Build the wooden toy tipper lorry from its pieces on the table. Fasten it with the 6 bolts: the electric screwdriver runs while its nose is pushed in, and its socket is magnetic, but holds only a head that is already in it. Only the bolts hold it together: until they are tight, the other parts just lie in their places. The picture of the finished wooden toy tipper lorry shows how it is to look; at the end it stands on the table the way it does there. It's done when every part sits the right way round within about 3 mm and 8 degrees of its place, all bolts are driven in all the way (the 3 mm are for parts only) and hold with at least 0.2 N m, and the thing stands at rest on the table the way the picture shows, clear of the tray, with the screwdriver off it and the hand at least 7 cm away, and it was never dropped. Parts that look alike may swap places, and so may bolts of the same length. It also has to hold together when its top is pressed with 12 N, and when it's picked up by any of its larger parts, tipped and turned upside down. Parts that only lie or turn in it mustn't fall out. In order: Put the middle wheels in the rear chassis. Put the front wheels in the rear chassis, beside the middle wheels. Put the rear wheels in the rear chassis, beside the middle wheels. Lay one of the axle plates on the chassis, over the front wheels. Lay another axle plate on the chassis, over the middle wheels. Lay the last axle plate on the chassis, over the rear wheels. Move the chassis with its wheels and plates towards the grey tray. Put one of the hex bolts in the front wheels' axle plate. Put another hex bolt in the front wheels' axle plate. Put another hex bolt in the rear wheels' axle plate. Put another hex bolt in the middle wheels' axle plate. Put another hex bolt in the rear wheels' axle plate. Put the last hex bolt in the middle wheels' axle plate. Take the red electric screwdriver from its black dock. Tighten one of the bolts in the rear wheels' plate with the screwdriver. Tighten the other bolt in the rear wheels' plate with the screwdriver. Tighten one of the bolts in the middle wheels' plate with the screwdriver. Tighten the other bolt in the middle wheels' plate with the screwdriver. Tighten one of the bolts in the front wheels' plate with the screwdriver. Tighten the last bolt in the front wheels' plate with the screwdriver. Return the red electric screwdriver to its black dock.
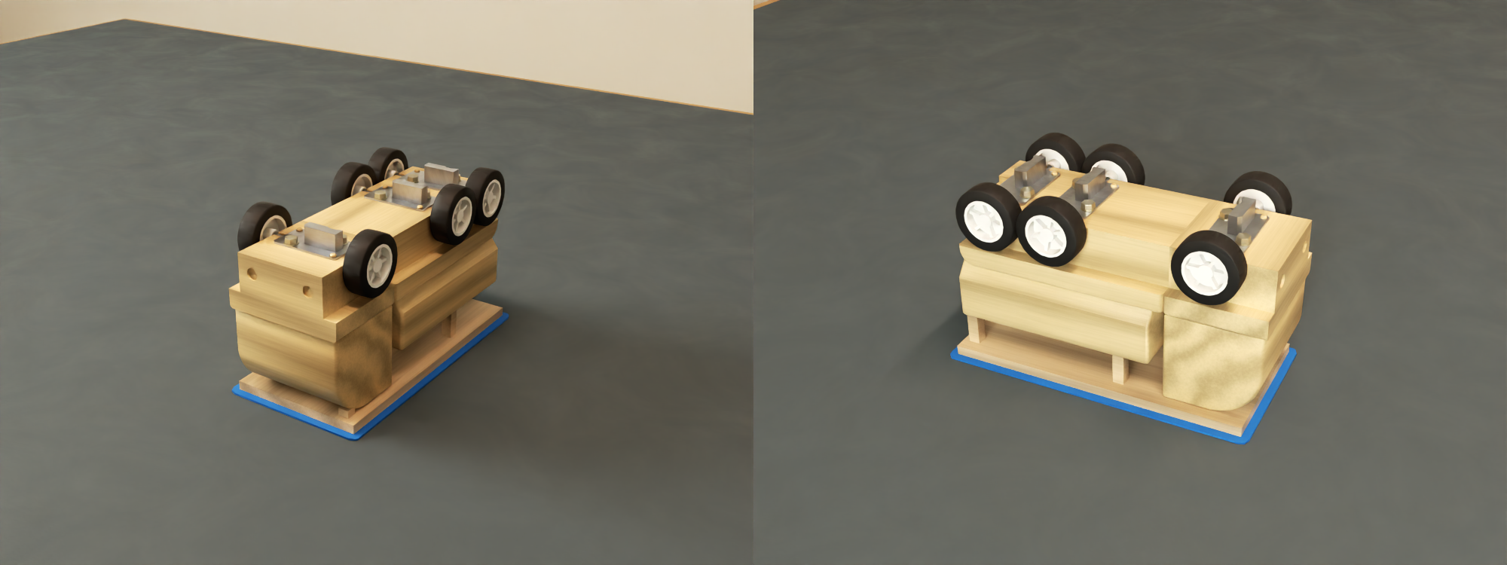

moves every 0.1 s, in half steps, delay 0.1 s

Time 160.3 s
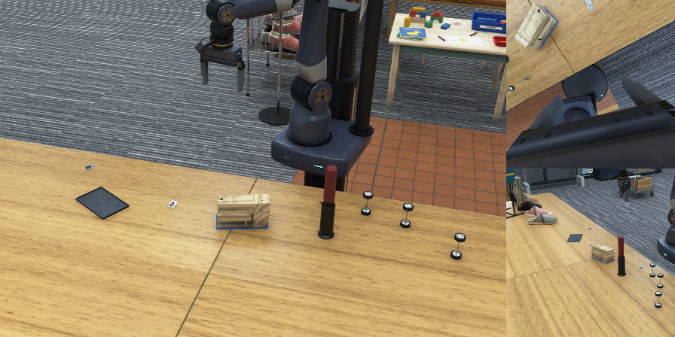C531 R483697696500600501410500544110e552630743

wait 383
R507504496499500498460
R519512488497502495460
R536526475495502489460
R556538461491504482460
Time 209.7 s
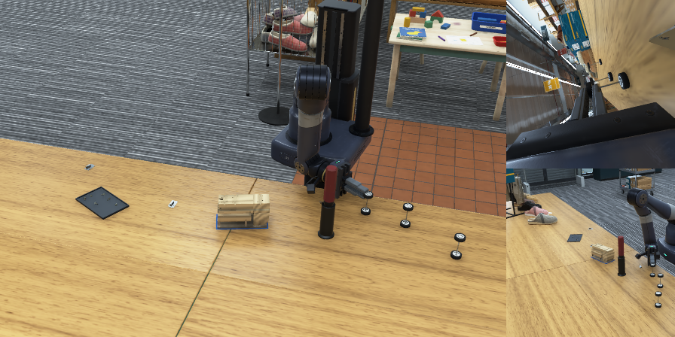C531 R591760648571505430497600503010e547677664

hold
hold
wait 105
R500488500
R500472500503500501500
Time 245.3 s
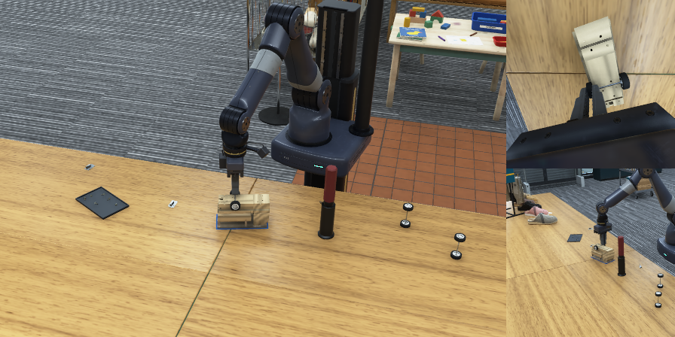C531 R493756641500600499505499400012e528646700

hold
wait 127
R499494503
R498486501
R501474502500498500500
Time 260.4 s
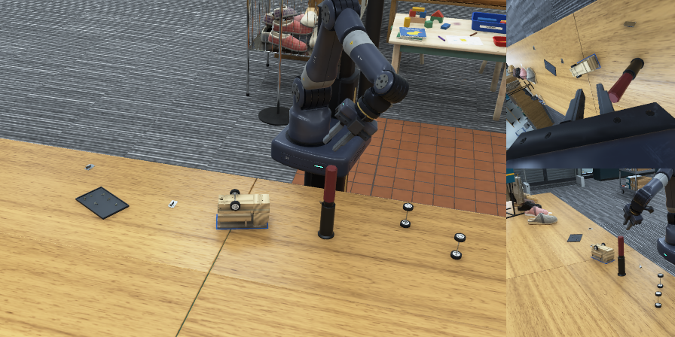C531 R561709630437577506577563494024e569641703

R597500475497444525500
R595498474494446525500
R596500473491446524500
R596504473488446522500
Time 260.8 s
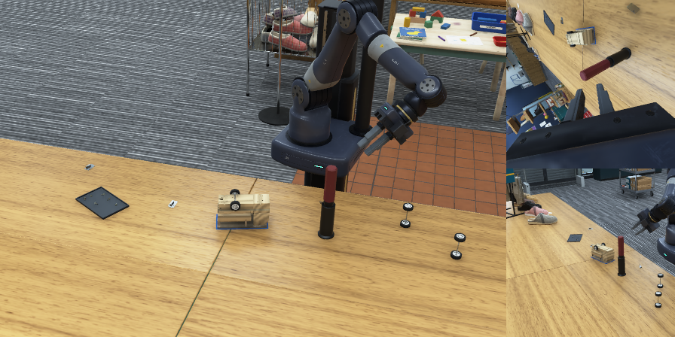C531 R583709624427563475560577521024e581643704

R595512474485448521500
R596520476484448519500
R597530478483448518500
R597540478481448514500
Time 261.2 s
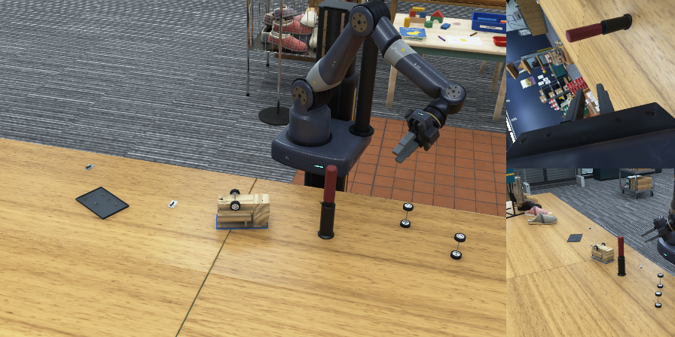C531 R605712618434547441534588532024e590646707

R592546478481452512500
R589554480480452510500
R584562483479454508500
R571572486480456505500
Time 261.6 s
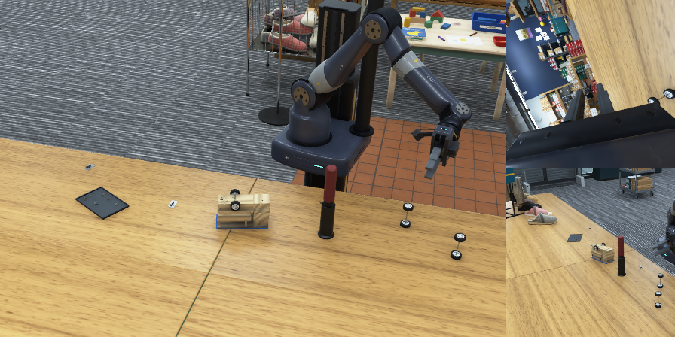C531 R624720613454533417515595529024e600652706

R560580486480458505500
R551590492480460503500
R545594496482462502500
R533592496486466500500
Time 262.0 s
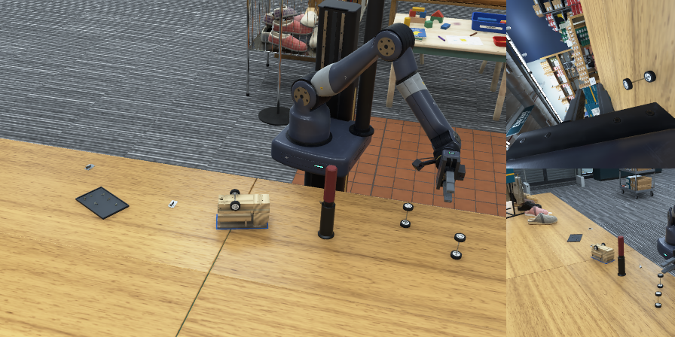C531 R641739611486515402501599515024e609663700

R518588496487472498500
R508568497490480499500
R500544500494490499500
R496520500
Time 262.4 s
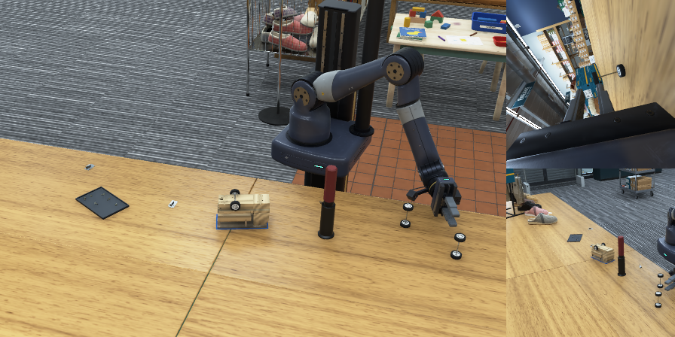C531 R647758610507506400498600506024e616678692

R496506500
hold
hold
hold
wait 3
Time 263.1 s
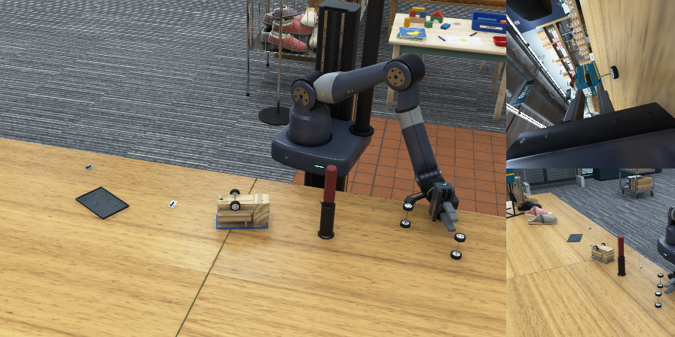C531 R647761610508505400499600505024e616680691

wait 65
R500498500
R500498488
R500496474
R499498465
R498498459
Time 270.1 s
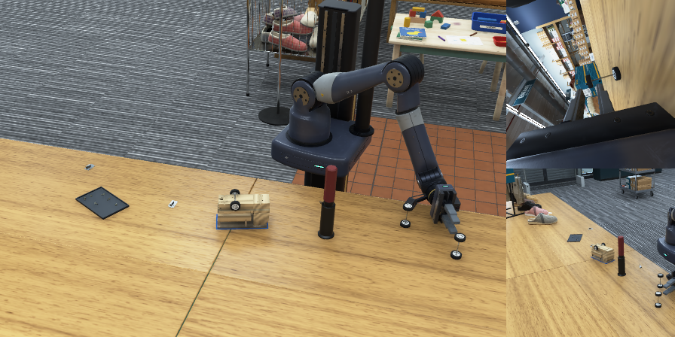C531 R647760606508505400499600505024e615681690

R499500461
R499498468500498500500
R498498482
hold
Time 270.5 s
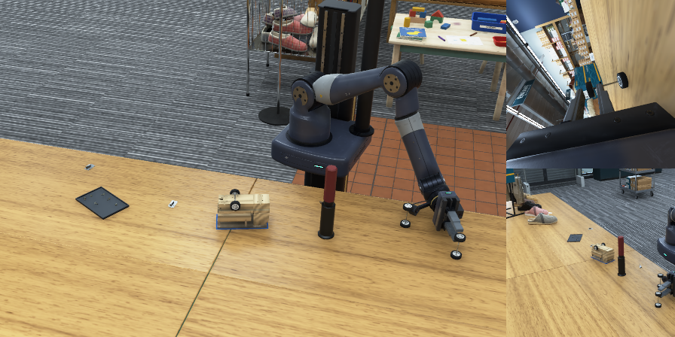C531 R647760598509505401499600505024e613683686

R500498500
R498498501500500500476
hold
R498498501
hold
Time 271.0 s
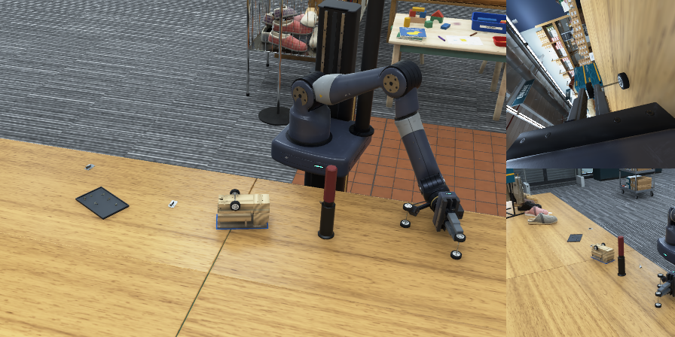C531 R647761598509505401499600505011e613683685

hold
hold
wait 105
R498488501501502497500
R496474500501506494500
